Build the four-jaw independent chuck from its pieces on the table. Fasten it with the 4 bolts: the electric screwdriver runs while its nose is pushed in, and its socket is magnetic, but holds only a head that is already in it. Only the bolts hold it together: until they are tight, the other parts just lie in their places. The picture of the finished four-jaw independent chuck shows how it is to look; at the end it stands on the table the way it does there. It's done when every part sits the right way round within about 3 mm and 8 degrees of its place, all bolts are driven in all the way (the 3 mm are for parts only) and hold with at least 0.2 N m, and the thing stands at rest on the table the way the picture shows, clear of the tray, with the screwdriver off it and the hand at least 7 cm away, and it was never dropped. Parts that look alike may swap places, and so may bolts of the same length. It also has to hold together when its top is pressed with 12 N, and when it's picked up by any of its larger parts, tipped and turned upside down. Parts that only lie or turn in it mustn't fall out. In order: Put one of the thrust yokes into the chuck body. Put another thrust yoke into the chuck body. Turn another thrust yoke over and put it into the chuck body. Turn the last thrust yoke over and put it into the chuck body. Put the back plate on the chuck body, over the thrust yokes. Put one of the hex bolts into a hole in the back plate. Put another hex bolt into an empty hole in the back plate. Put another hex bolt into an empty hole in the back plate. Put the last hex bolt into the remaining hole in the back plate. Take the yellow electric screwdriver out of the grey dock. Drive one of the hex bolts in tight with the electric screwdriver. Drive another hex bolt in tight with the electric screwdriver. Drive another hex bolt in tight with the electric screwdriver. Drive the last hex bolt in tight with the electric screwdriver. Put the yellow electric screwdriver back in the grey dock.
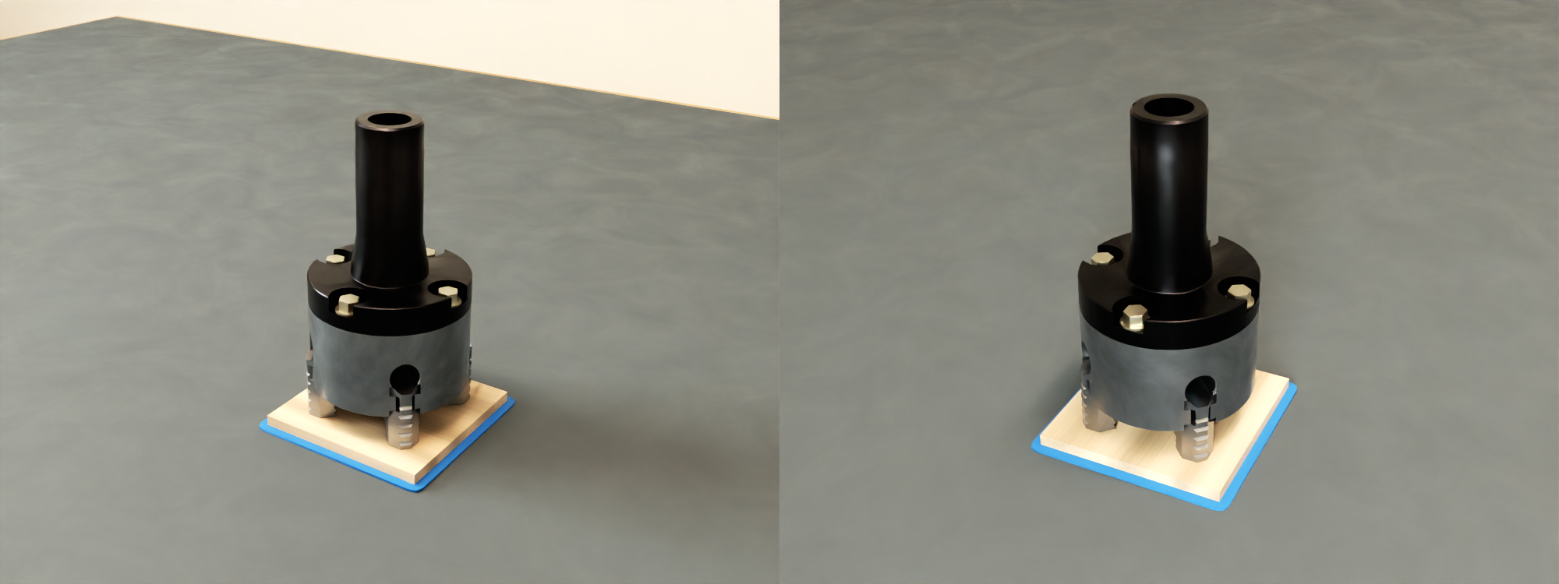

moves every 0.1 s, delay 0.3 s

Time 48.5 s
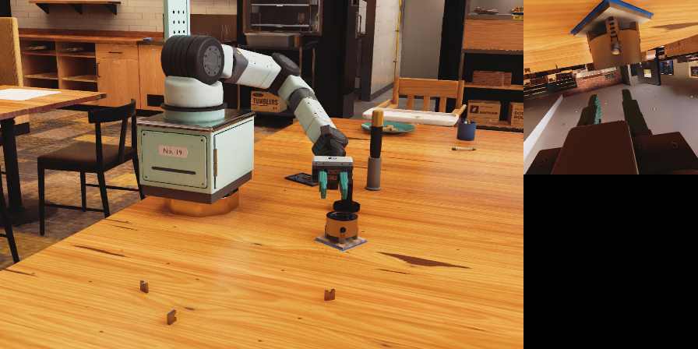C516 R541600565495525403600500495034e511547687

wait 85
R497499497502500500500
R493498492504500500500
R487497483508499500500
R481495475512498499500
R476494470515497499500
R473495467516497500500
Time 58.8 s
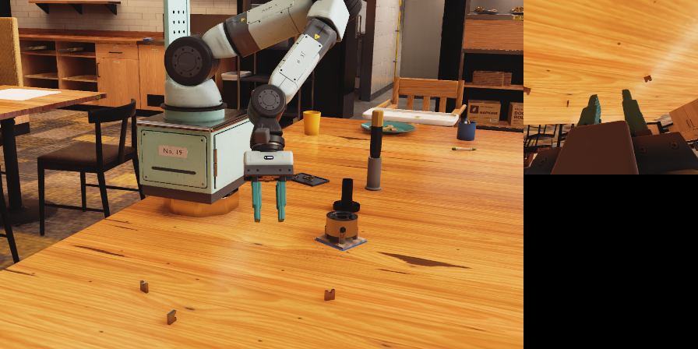C516 R501600514504588453600500508034e536491587

R472508465517497502500
R470510464517497502500e478528455
R470512466516497503500
R470512467516497503500
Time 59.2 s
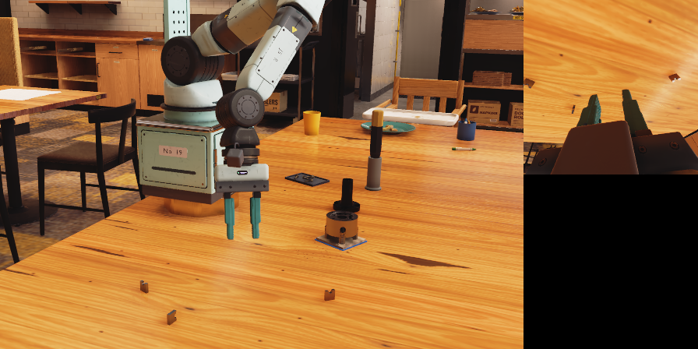C516 R488603496504598480599499513034e520489560

R473514467516497502500
R474515466516497502500
R475517467515497503500
R477518470512497503500
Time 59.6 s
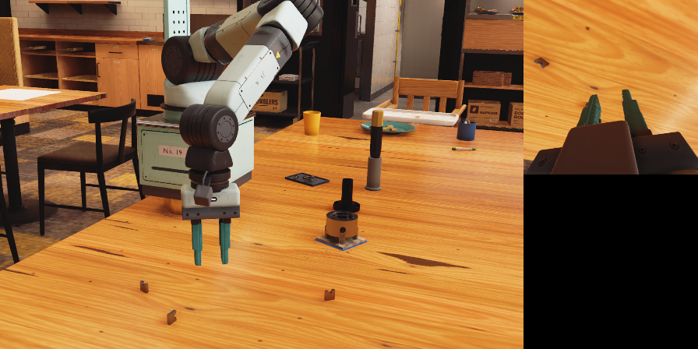C516 R477608483500600502599500517034e510507542

R483517477509498502500
R489514484506499501500
R495509490503499500500
R498506496
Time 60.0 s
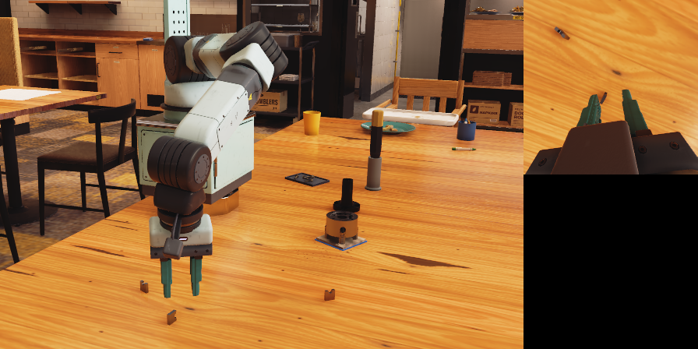C516 R467616470495597523598500521034e492527529

hold
hold
hold
hold
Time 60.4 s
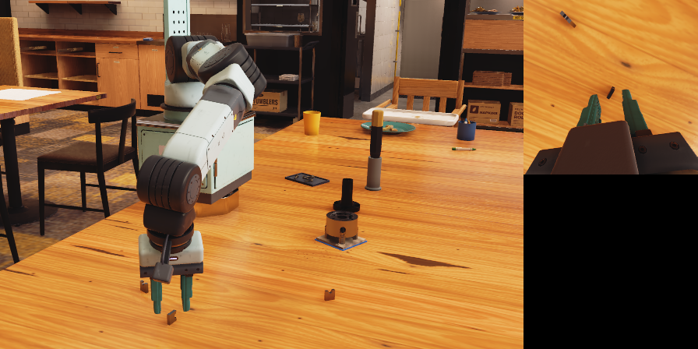C516 R465619468494597525598500521034e487532527

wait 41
R500500500500500500503
R500500499500503500500
R500501499500506500494
R499502499500511500500
R498502498500515500493
